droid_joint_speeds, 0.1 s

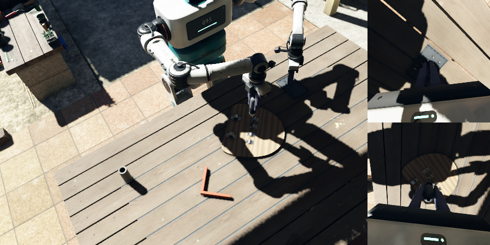R joints 93 7 -93 77 -86 88 -20, 482 15 183, 0 0 -100, 100 0 0, 31. L joints 57 72 -78 114 -110 76 -89, 380 349 38, 3 3 -100, -73 69 0, 9. Torso joints 368. Base. Camera 1113 -584 1287, -54 21 -81, 51 85 -12

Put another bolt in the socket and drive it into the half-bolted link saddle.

[0.00, 0.00, 0.00, 0.02, 0.00, 0.00, 0.02, 0.83, 0.00, 0.00, 0.00, 0.00, 0.00, 0.00, 0.00, 0.93, 0.000, 0.000, 0.000, 0.00]
